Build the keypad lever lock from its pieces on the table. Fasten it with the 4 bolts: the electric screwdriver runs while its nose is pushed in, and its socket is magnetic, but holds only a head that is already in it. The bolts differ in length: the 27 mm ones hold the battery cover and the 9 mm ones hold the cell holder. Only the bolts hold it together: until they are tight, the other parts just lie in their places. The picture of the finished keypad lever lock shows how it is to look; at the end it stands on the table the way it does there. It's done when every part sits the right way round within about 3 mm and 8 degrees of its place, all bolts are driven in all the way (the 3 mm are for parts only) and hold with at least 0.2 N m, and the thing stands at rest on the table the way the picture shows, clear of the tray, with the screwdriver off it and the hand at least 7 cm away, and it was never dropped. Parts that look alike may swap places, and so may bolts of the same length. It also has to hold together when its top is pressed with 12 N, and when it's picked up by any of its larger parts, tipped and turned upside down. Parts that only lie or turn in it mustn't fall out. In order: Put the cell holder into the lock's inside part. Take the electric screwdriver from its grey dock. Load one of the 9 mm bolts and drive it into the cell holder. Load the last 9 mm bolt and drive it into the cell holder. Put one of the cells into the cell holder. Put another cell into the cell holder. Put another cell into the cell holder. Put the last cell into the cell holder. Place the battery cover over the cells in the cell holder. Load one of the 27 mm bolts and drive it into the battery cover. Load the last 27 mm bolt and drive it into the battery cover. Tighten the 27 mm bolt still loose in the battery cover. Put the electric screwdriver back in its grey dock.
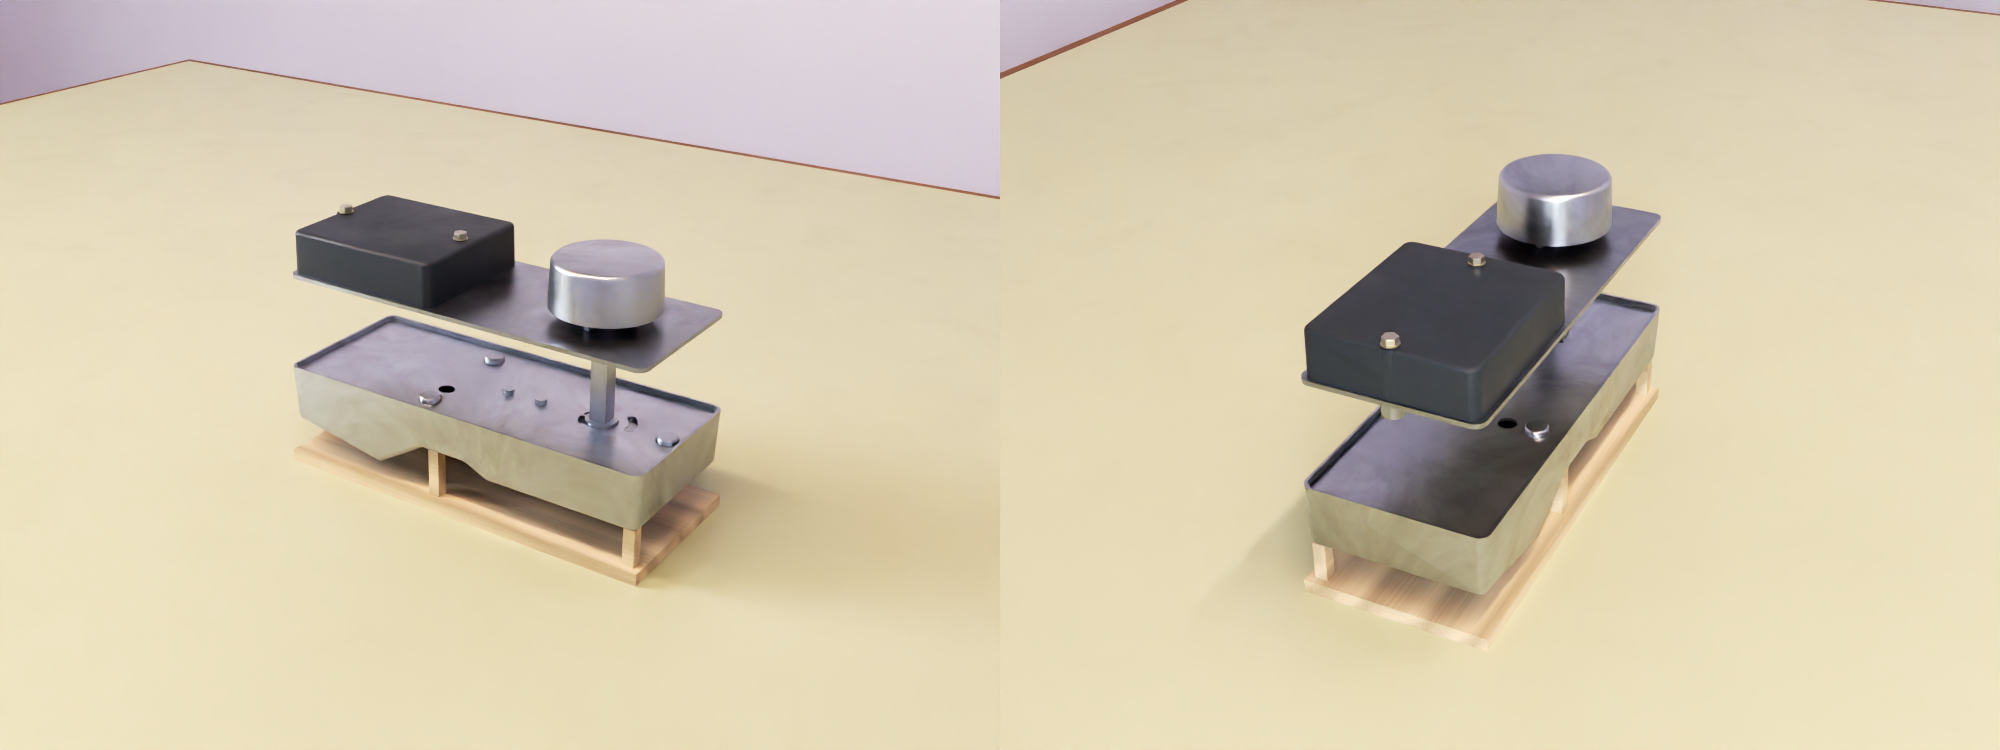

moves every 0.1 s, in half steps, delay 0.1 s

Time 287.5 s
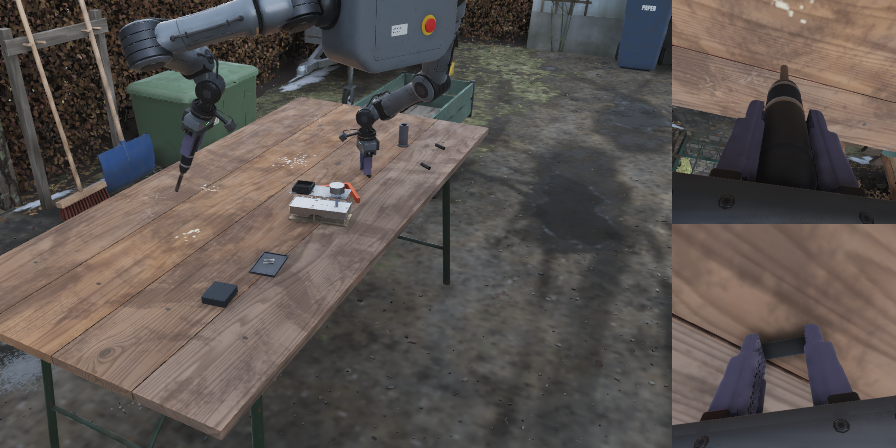C528 R528737788500600500475500597034e574635730 L394670672461591516462500407033e396577596

R500490500
R502488502500500500517
R506488501
R508488501500500500528
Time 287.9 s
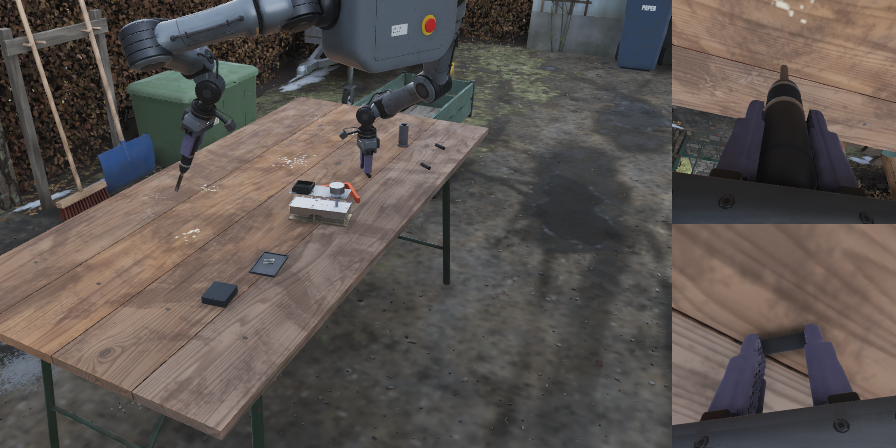C528 R529735788500600500475500597034e575635729 L394670672461591516462500407033e396577596

R508490501
R506492501
hold
hold
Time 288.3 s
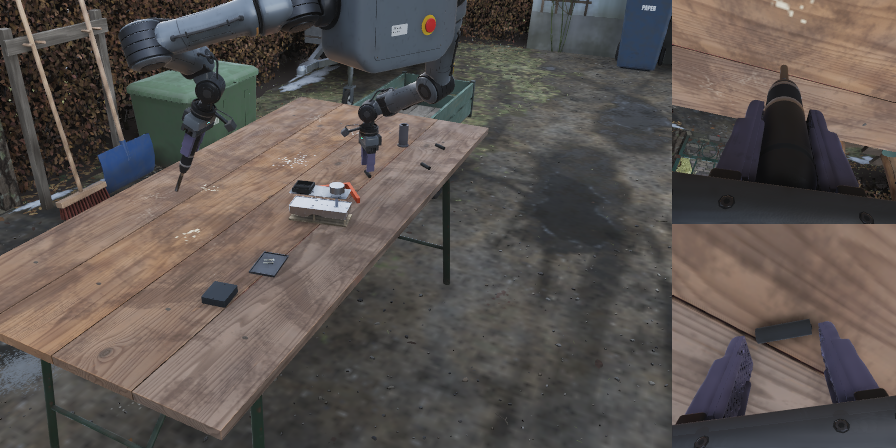C528 R530733788500600500475500597062e577636728 L394670672461591516462500407033e396577596

hold
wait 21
R500500500500500502500
R500502500499498508500
R500506502495498516505
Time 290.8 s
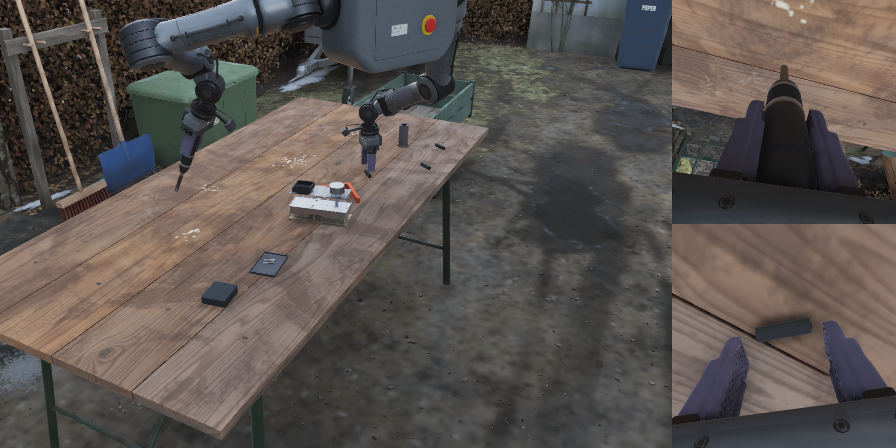C528 R531733788499600500475500597062e577636728 L394670672461591516462500407033e396577596

R500508502494500523500
R498508502494500525500
R498514498496500518500
R496516498497500510505
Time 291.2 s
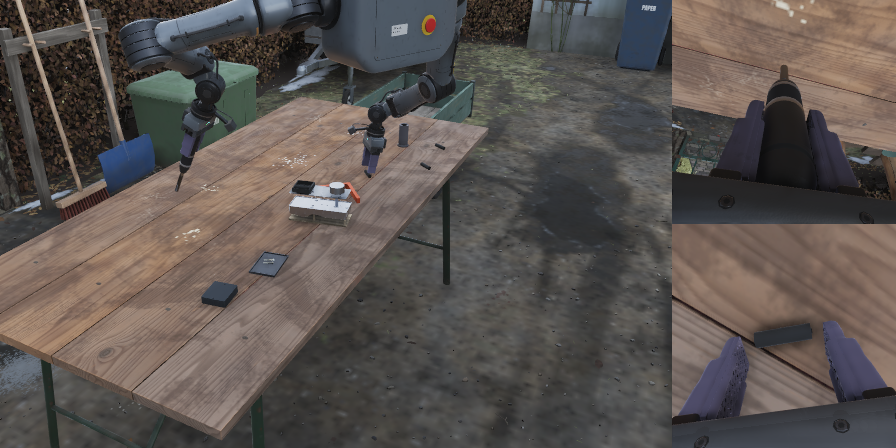C528 R531735789483598495474500597063e578635728 L394670672461591516462500407033e396577596

R496516498499500506497
R498514498
hold
R498502500
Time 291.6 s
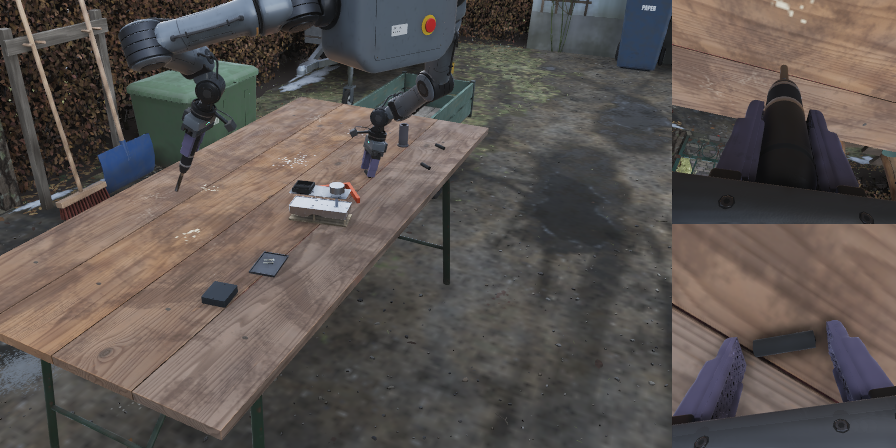C528 R530738788479598494474500597064e577635730 L394670672461591516462500407033e396577596

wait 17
R500500500500500500460
R500500500500500500460
R500500500500500500460
hold
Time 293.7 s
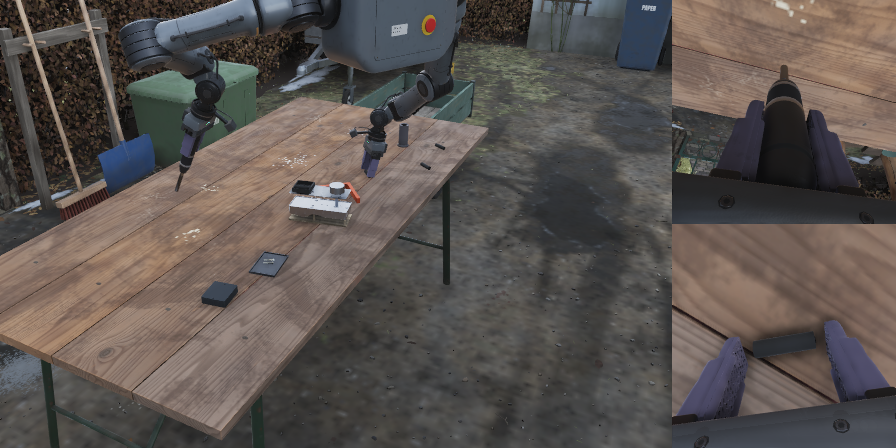C528 R530738788479598494474500597064e577635730 L394670672461591516462500407033e396577596

R498500500500500500460
R500500500500500500490
R498500500500500500490
R500500500500500500490
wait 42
R498496500 L500494500
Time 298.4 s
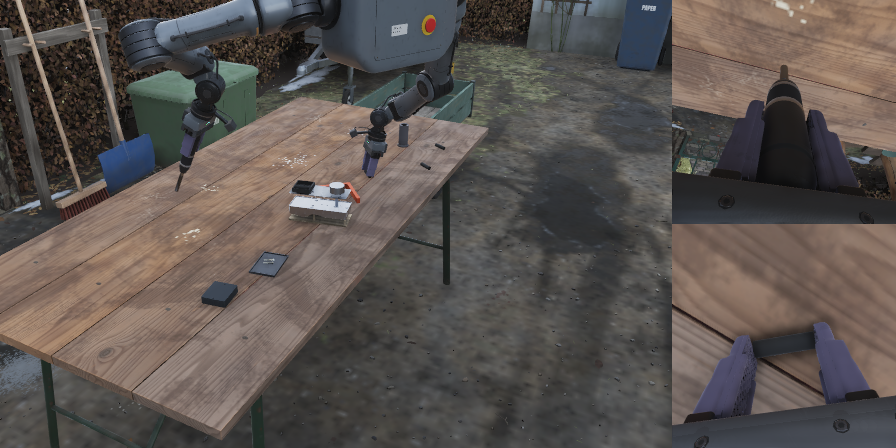C528 R530738788479598494474500597048e577635730 L394670672461591516462500407033e396577596

R498484500e500484500 L500482500e500484500
R500468500e498464502 L500466500e500466500
R500454502e498450502 L498452500e500452500
R498450502e498448502 L500450500e500450500
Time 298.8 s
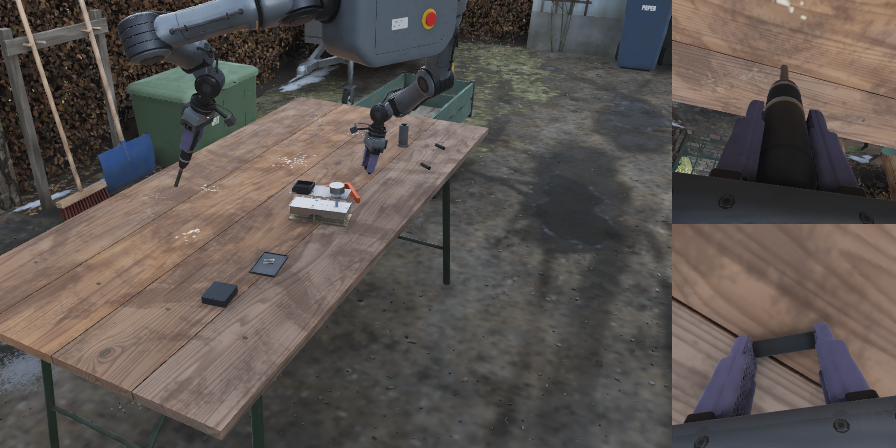C528 R530733788479598494474500597048e577631730 L394664672461591516462500407033e396573596

R500454500e498450500 L500452500e500452500
R500464500e498460500 L500462500e500462500
R500482500 L500478500
hold
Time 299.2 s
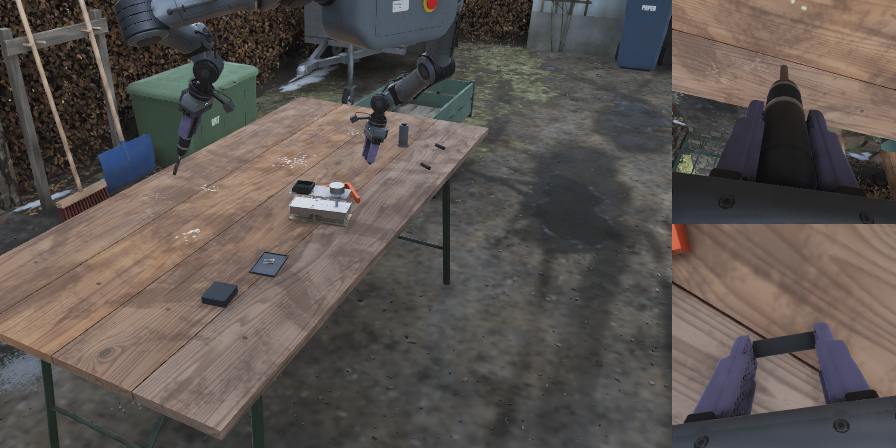C528 R530724788479598494474500597048e577621730 L394655672461591516462500407033e395563596

hold
hold
R498498500
hold
hold
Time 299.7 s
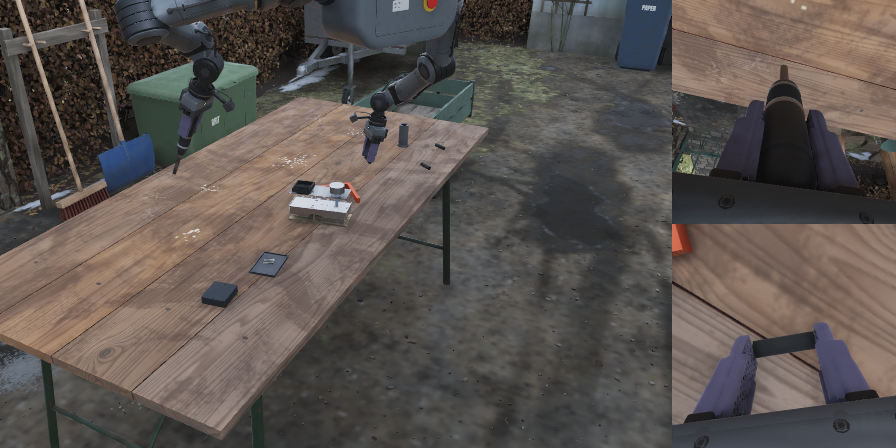C528 R530724788479598494474500597048e577621730 L394655672461591516462500407033e395562596

R500500500
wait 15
R498498498502498500500
R492496497504488498500
R483492491505478494500
R471486484509464491500
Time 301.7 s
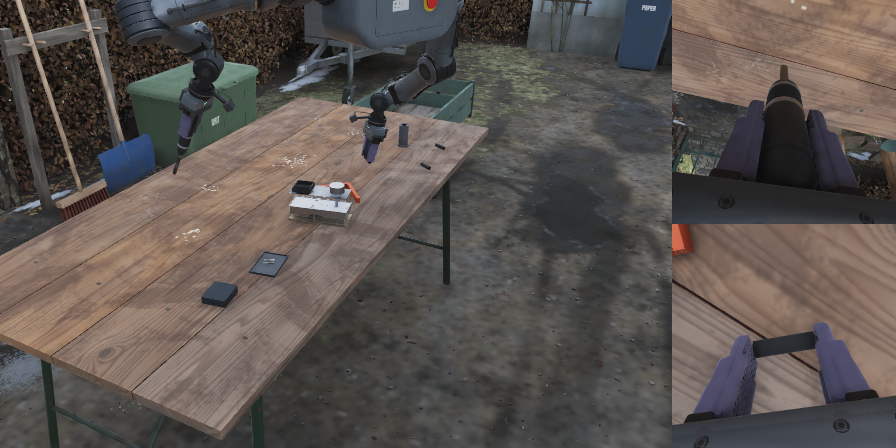C528 R529723788480598495471499596048e577621729 L394655672461591516462500407033e395562596

R460482477511454489500
R454480474513446487500
R450478474515440485500e495492506
R448480474517438485500
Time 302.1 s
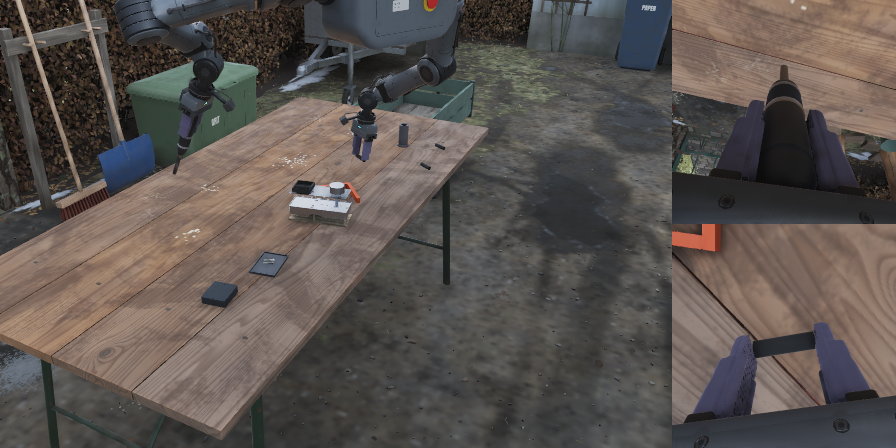C528 R521720784490599499441495580048e577622728 L394655672461591516462500407033e395562596

R446480477517438487500
R448478476515438487500
R452476476515438487500
R452478474515436491500
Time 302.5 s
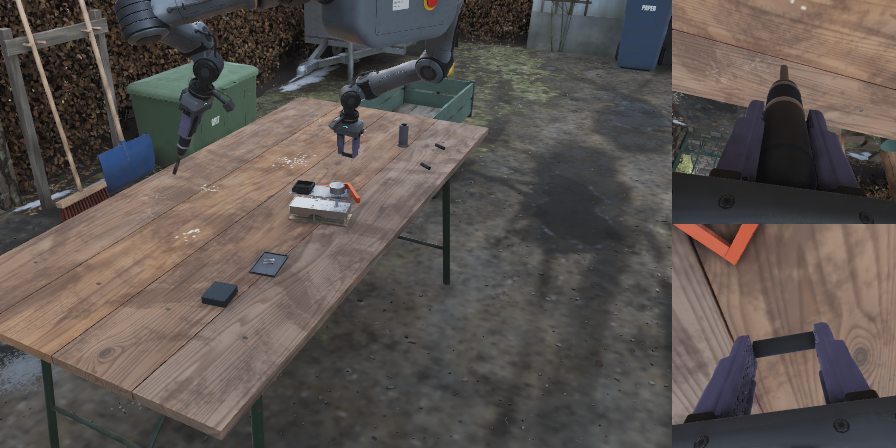C528 R510715778499600509410495543048e575620731 L394655672461591516462500407033e396562596

R451482470513436493500e500486526
R455484468512436497500
R455484468510436501500
R457486466510436503500
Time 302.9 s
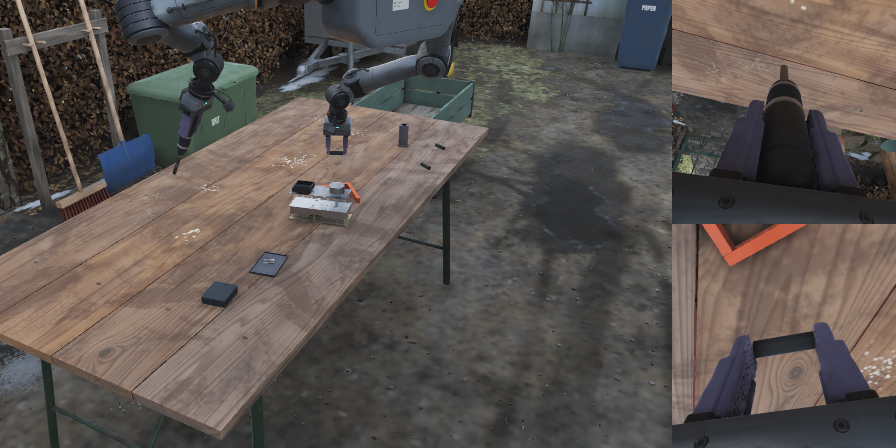C528 R500711772498598520400498495048e575617736 L394655672461591516462500407033e396562596

R457488464508436503500
R459488461508436503500
R458488457506434501500e494480529
R464488455504434502500
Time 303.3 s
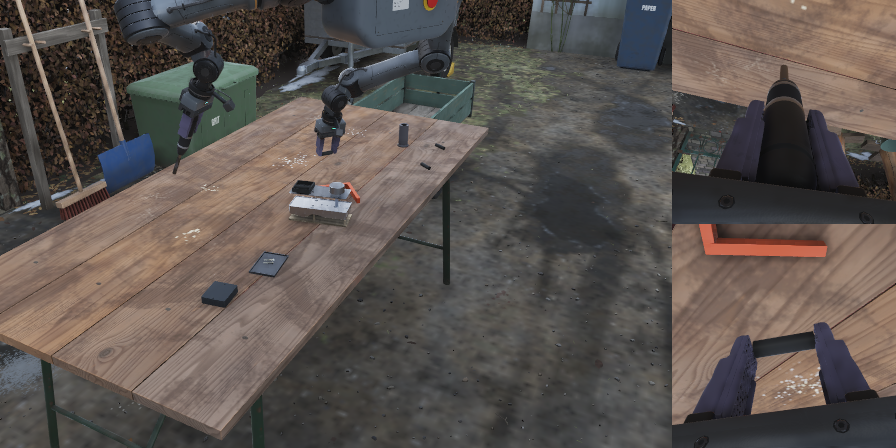C528 R490708763485596522414499448048e576614741 L394655672461591516462500407033e396562596

R468488455502434502500
R473490448502434500500
R473492448500434498500
R471492448500436496500
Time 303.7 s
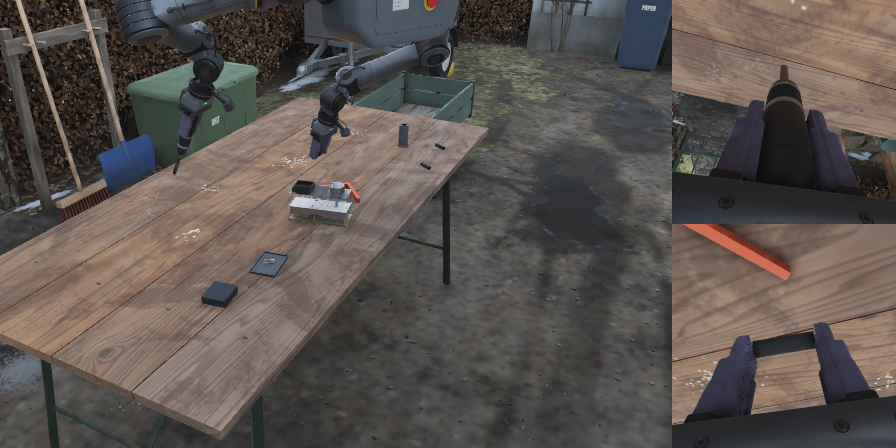C528 R483705751474596513456501410048e573610747 L394655672461591516462500407033e396562596

R473492448500436496500e465484517
R477492446500434496500
R482492449500434496500
R485496447501436494500
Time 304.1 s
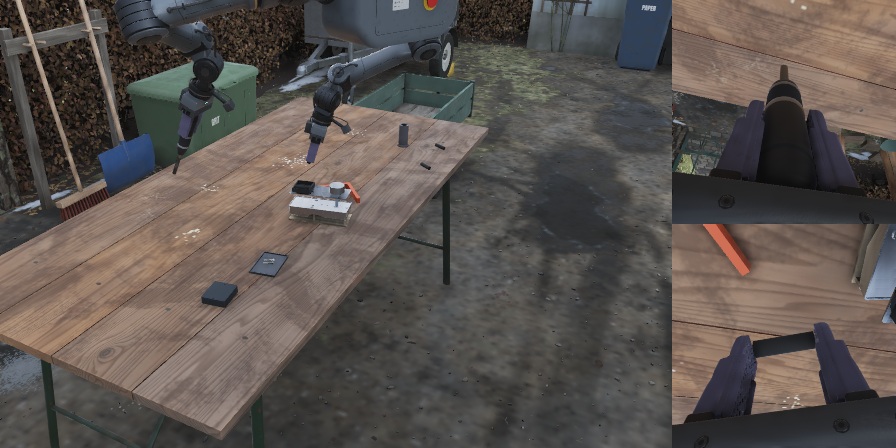C528 R478704741473596502499501400048e567607749 L394655672461591516462500407033e396562596

R487498445503436492500
R491500447507436489500
R495502446509436489500
R497504446511436487500e435486492
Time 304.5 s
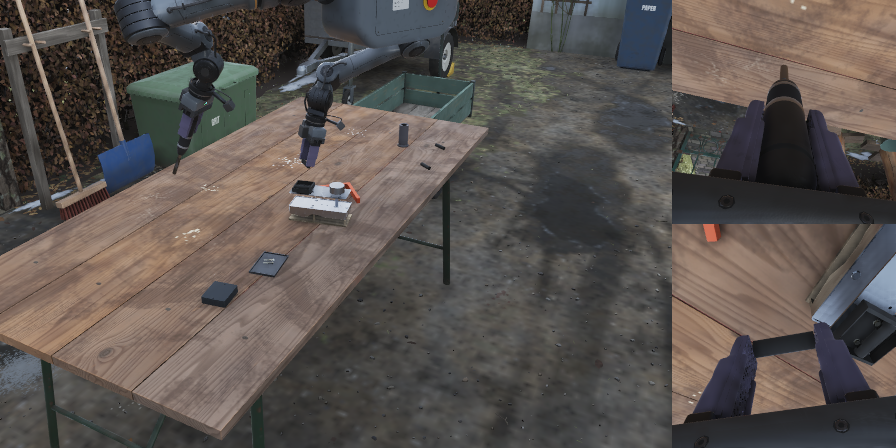C528 R476703729481598493547503412048e557605750 L394655672461591516462500407033e396562596

R497504446511436487500
R498502450511438489500
R500504452511440489500
R500504458511448489500
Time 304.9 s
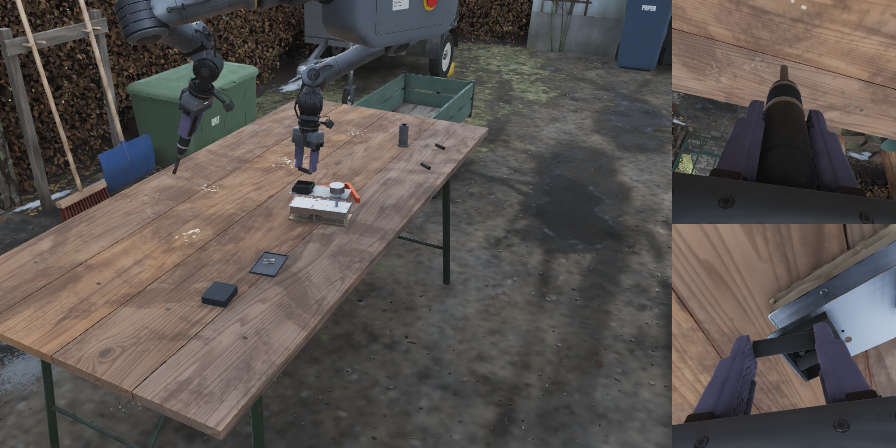C528 R475704718493600494583503444048e544603747 L394655672461591516462500407033e395562596

R499504466507458491500
R500510480504474496500
R499514490502488498500
R500508496
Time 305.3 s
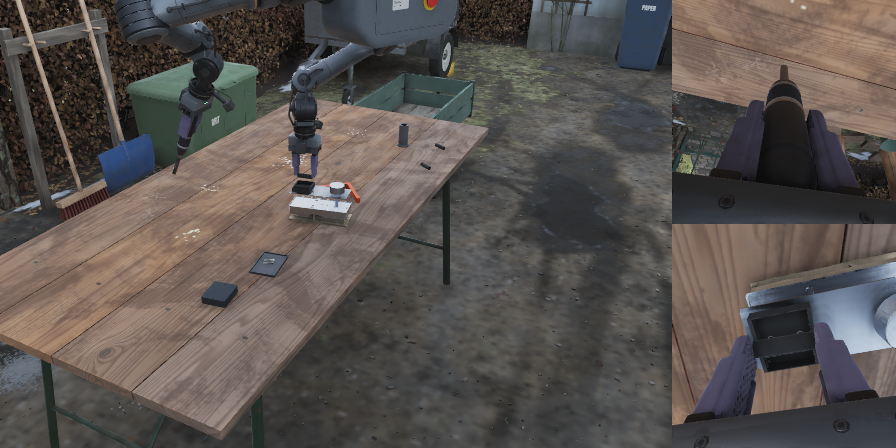C528 R476706710500600499596500473048e535602742 L394655672461591516462500407033e396562596

hold
hold
hold
hold
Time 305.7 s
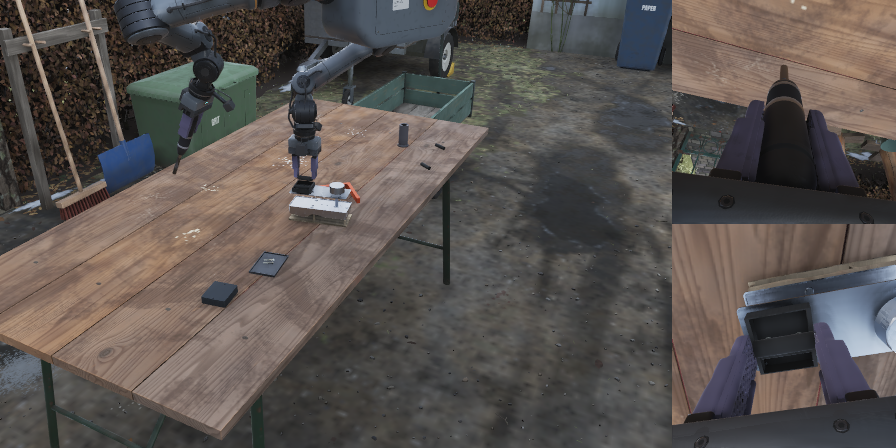C528 R476707710500600500597500475048e534602741 L394655672461591516462500407033e396562596

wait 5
R498504500500500496500
R498508498499500488500
R496510496497500484500
R496510496497500484500
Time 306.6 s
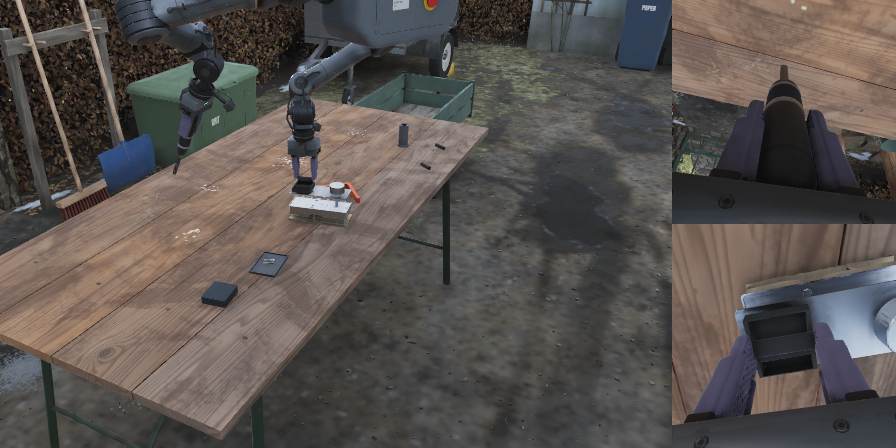C528 R476708710504600499597496475048e532602739 L394655672461591516462500407033e396562596

R498510500497500486500
R498508500
R498506500
R498506500
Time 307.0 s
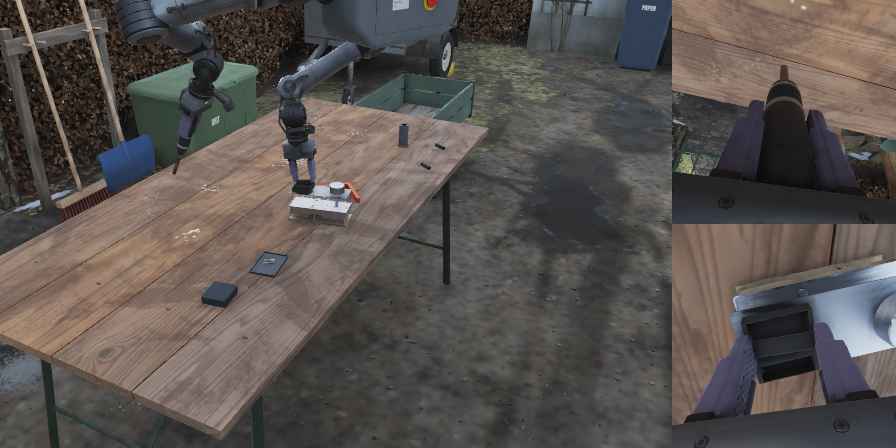C528 R475710709513599497596486475048e525602732 L394655672461591516462500407033e396562596

R496504500
R494500501
R496500500
R498502500500500502500
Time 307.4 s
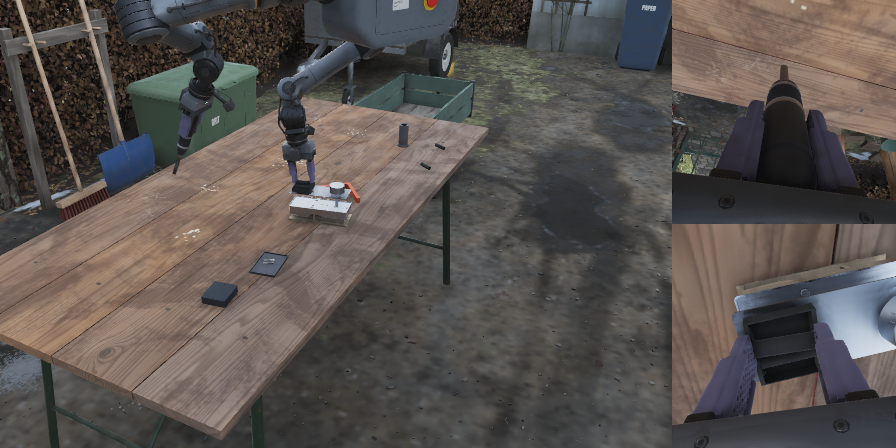C528 R474711709513599497596486475048e524602731 L394655672461591516462500407033e396562596

R498504500503500506500
R498504500503500508500
R496506500503500510500
R496506500503500512500
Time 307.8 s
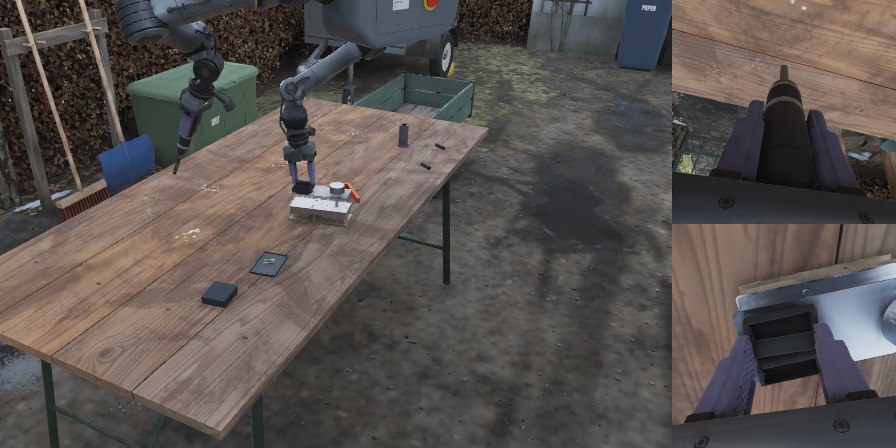C528 R474711709510599498596490475048e526603733 L394655672461591516462500407033e396562596

R498506500503500512500
R498506498503500510500
R500506498501500506500
R500506498500500502500
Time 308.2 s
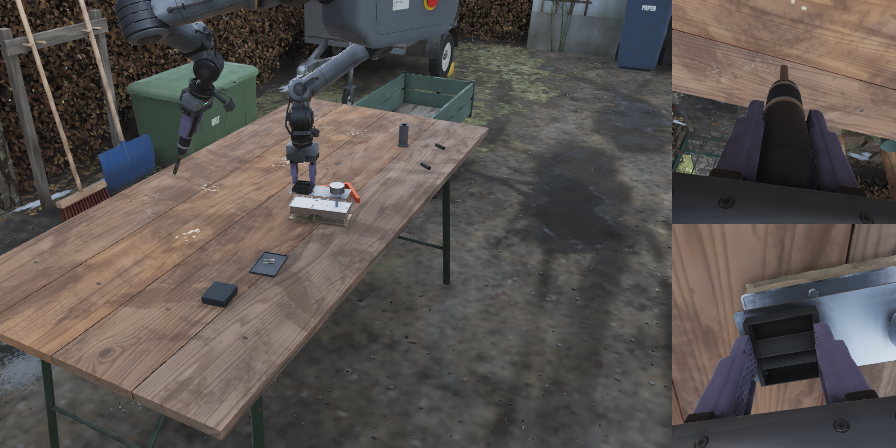C528 R475712709502600500597499475048e531604737 L394655672461591516462500407033e396562596

R500508498500500502500
hold
hold
hold
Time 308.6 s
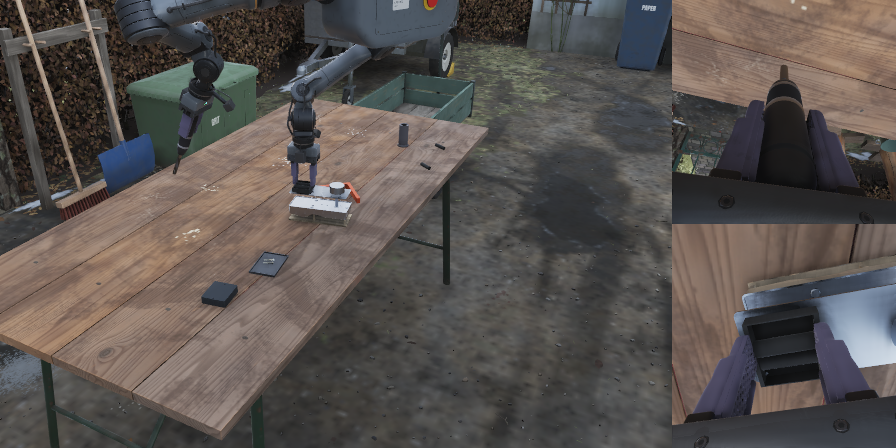C528 R475712709500600500597500475048e532604737 L394655672461591516462500407033e396562596

hold
R498504498500500500515
R498504498500500500507
hold
hold
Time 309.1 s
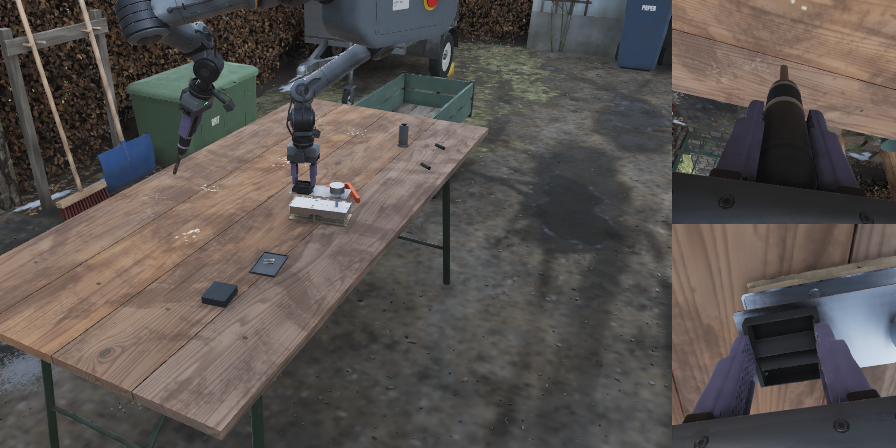C528 R474712709500600500597500475058e532604737 L394655672461591516462500407033e396562596

R504504498
hold
hold
hold
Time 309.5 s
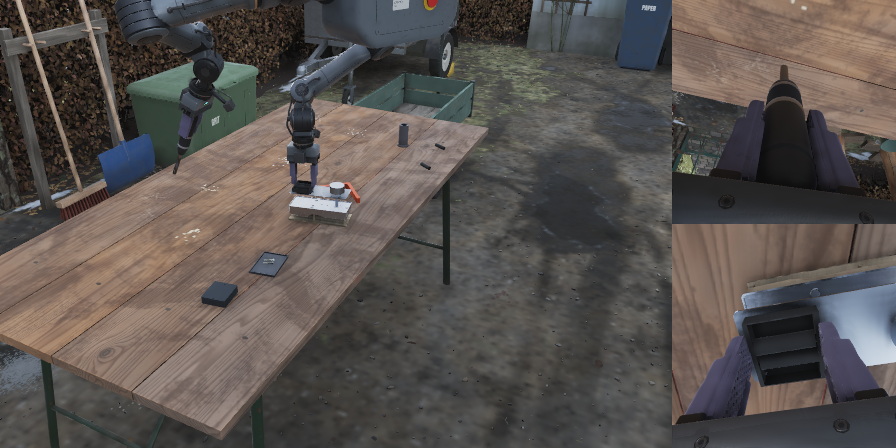C528 R474712709500600500597500475056e532604737 L394655672461591516462500407033e396562596

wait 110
R500500500 L496500498
R500488502 L488508497
R504474506 L481520494500500502500
R522470518498500500500 L479536492
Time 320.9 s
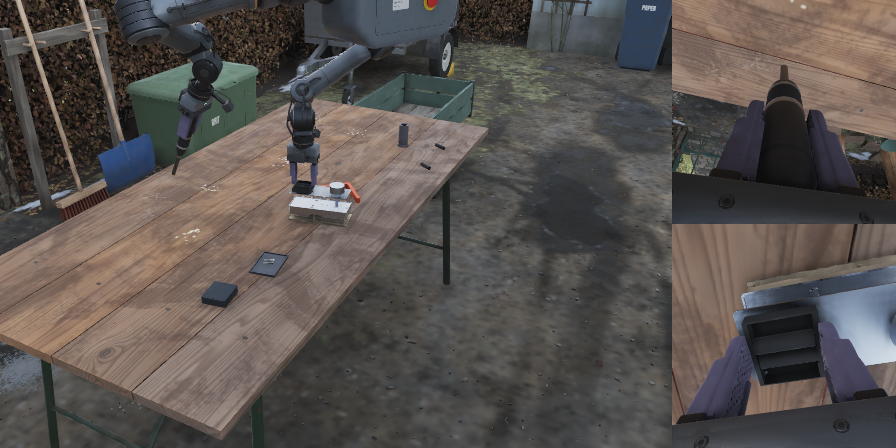C528 R475711709500600500597500475055e532604738 L393656671461591516462500407033e396562595

R545474532494498501505 L483550491
R566486545492496503500e568484562 L506548499
R579496549492496503503 L525538508
R581498553492496501500 L525524510
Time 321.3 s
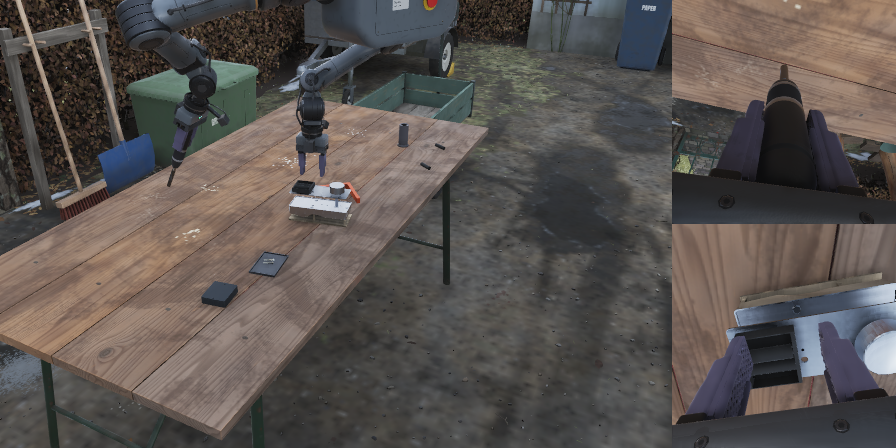C528 R483706715499600497597500476060e542601748 L390666670460590516462500407033e396565595

R577498556492494501500 L516514505500500498500
R575502554492494503500
R579506551492496503500
R579510549494496501500
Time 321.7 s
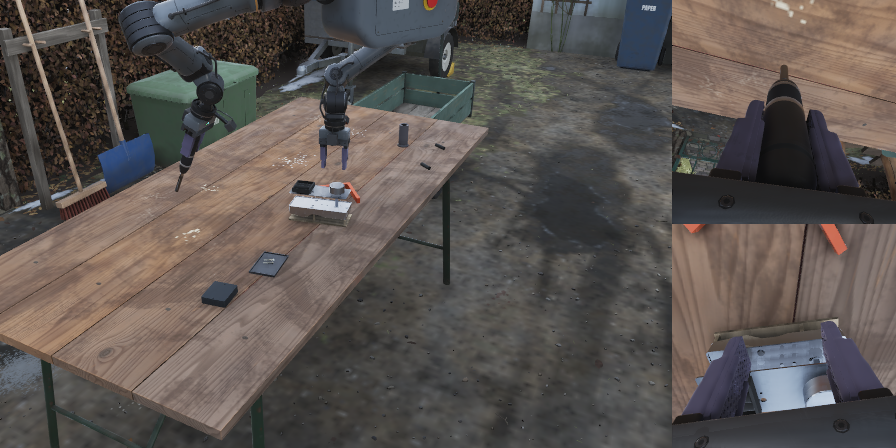C528 R501706727498600491598500480058e561597758 L394670672461591516462500407033e397568597

R579512549496496500503
R578514547496496500500e562476517
R582516549496496500500
R581512551496496500500
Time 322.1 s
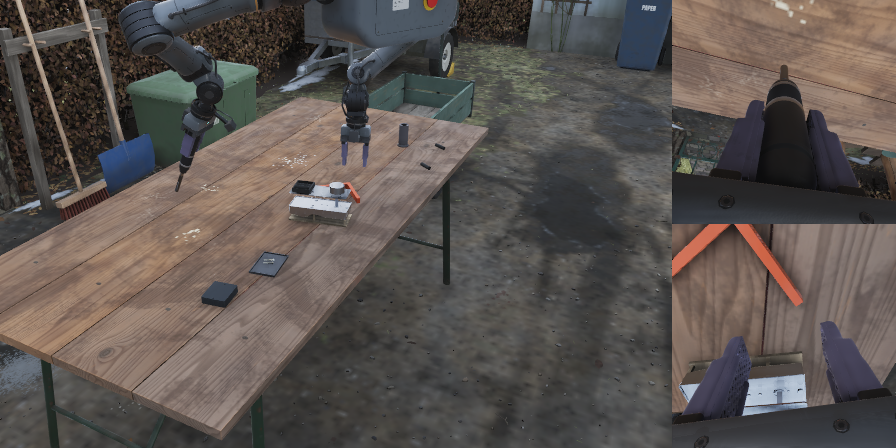C528 R518708738498599487599500483058e576592763 L394670672461591516462500407033e397568597

R581512551496494500504
R581514551
R581516551500496500505
R581518549500494500500
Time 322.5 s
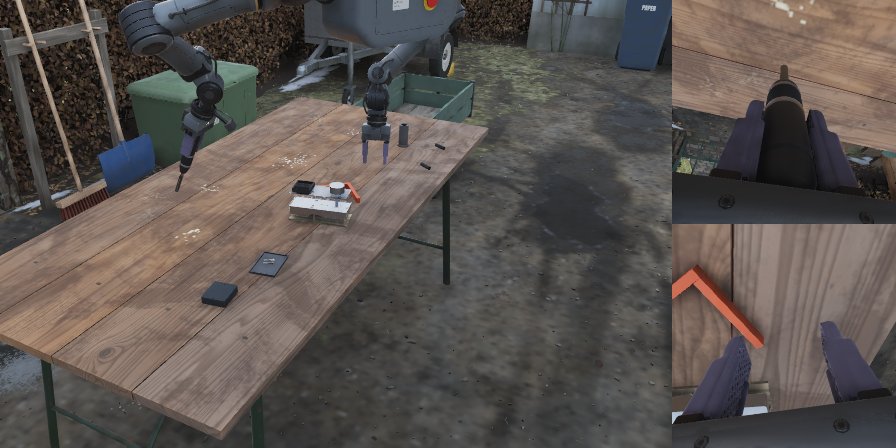C528 R536711749498599485599500486058e588588764 L394670672461591516462500407033e397568597

R579520551502494500500
R577518552504496500500e530486499
R577518552504496500500
R577516552504496500500
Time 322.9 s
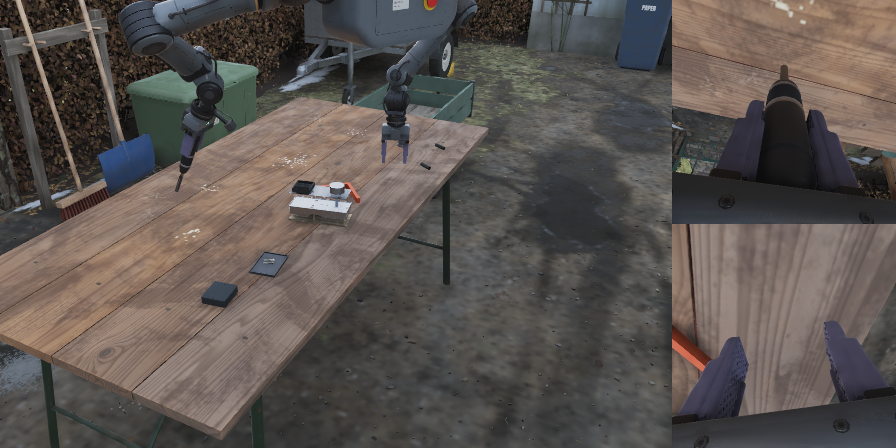C528 R556716762499599486600499491063e598584764 L394670672461591516462500407033e397568597

R578516547506496499505
R578518547506494499500
R578520547504494500500
R577520550506496499500
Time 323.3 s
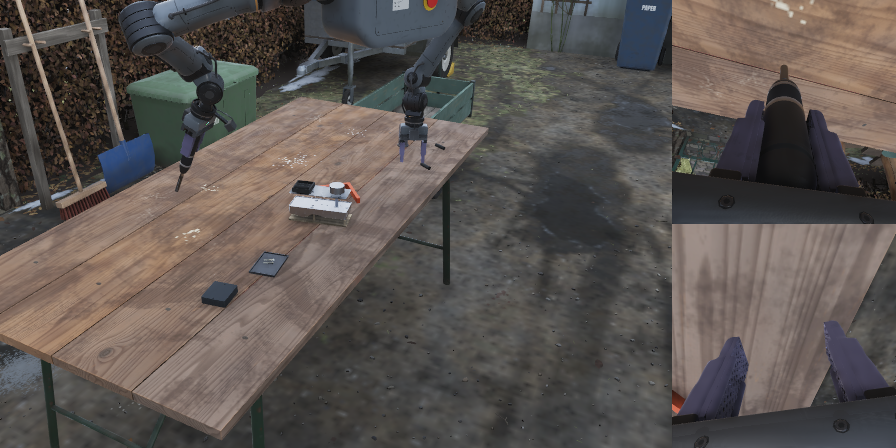C528 R571719771500599489600499494068e602583763 L394670672461591516462500407033e397568597

R576522548508496499500
R576528548508496501500
R574530546508496501500
R564530539508496499503
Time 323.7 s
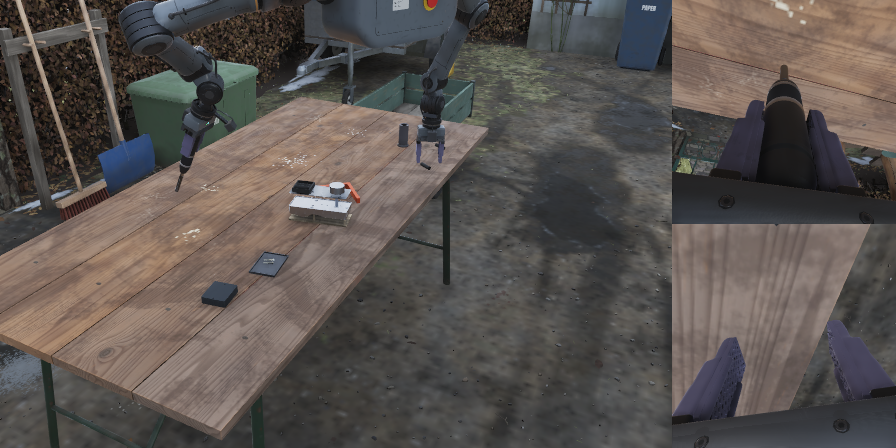C528 R588725782500600494600500498068e604585760 L394670672461591516462500407033e397568597

R551528532508496499500
R534520521506496499500
R521512514504498500495
R509506507
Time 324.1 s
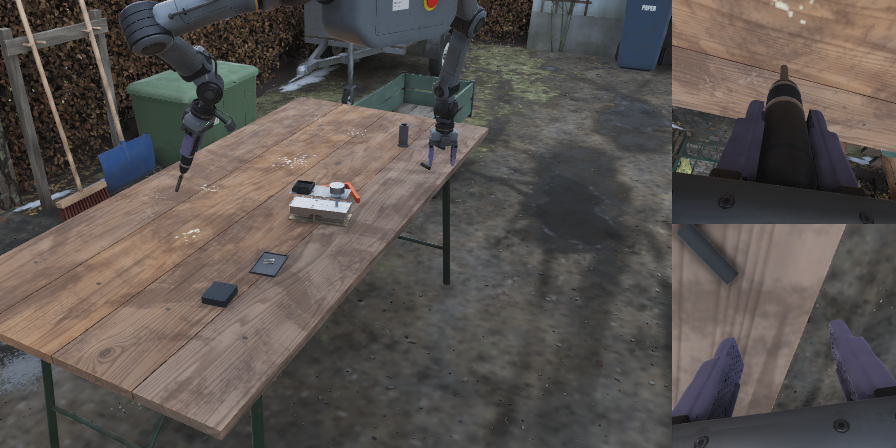C528 R600731790500600499600500501071e602592757 L394670672461591516462500407033e397568597

hold
R500500500502500500505
hold
hold
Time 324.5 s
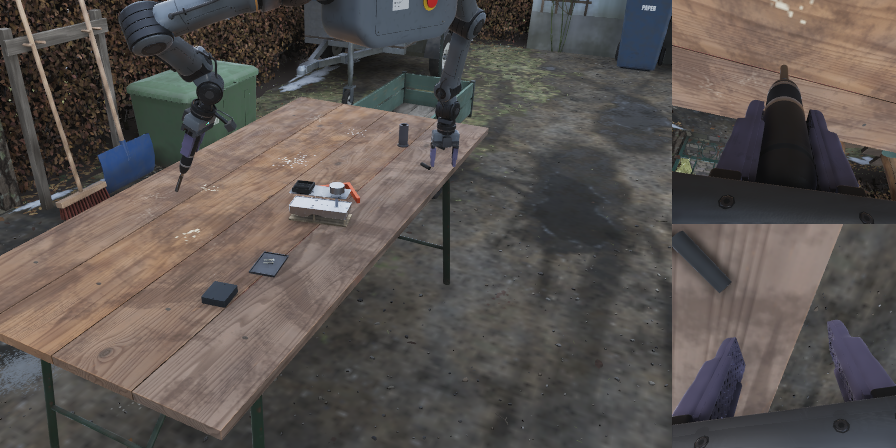C528 R601731790500600500600500501066e602592757 L394670672461591516462500407033e397568597

hold
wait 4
B501499501
B509493510
B520485522
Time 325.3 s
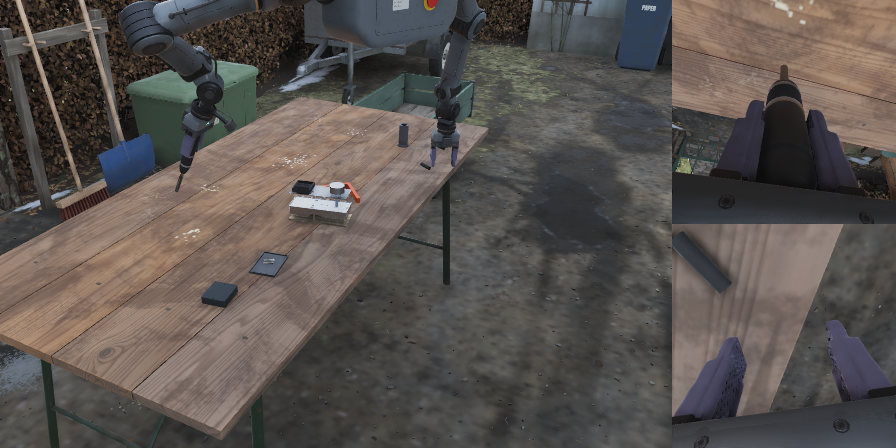C528 R600731791500600500600500501066e602592757 L394670671461591516463500407033e397568597

B528479530
B527480529
B518486520
hold
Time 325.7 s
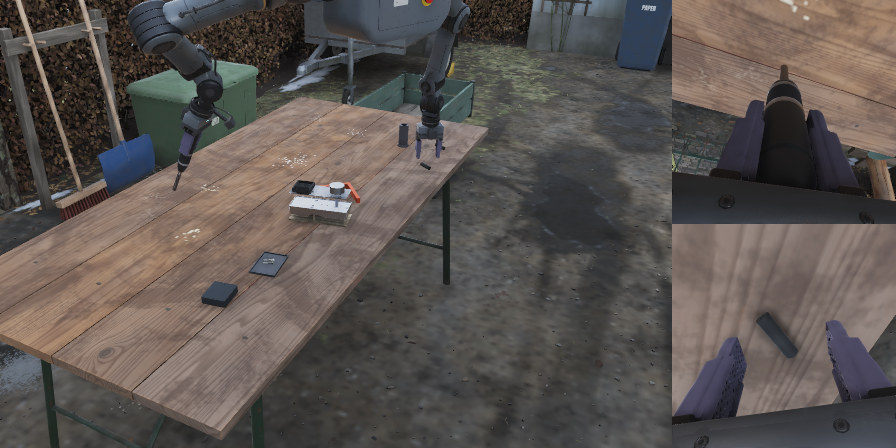C528 R588731811500600500600500510066e593592775 L392670675460591513470500404033e401568600

hold
hold
hold
hold
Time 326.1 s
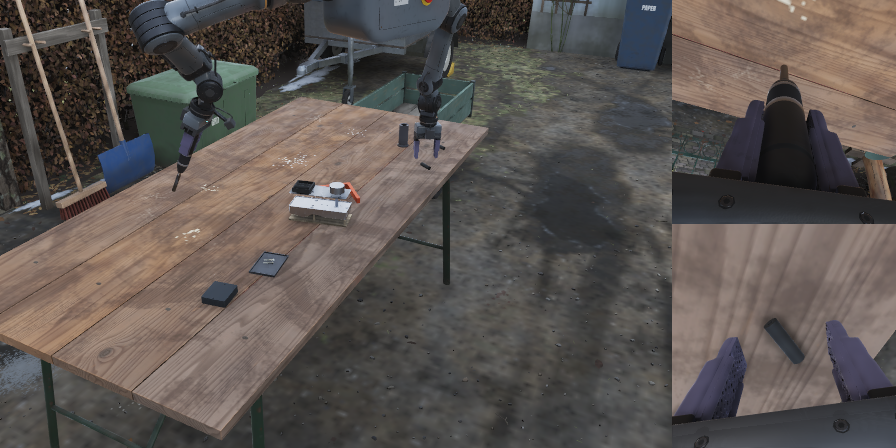C528 R587731811500600500599500510066e592592778 L392670674460591512471500404033e401568600

hold
hold
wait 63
R500500500500506500500
R500502498500514500500
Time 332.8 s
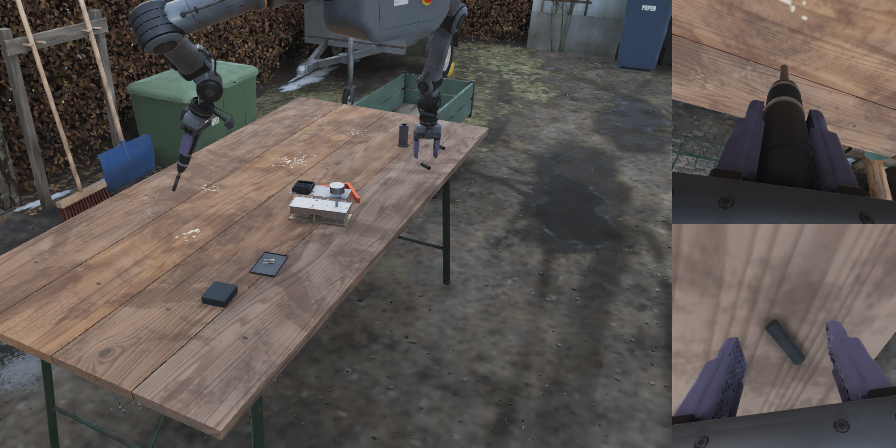C528 R587731811500600500600500510066e592592778 L392670674460591512471500404033e401568600

R502504496500526500500
R500506496500538500503
R502506496500548500500
R501506494500554500500
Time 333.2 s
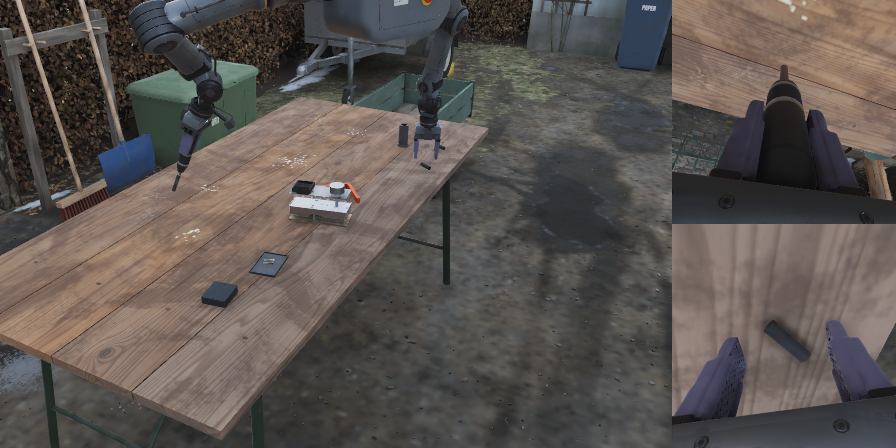C528 R587732810500600500599500486066e592593776 L392670674460591512471500404033e401568600

R503506494500558500500
R501508494500560500495
R501508494500560500500
R501506494500558500500
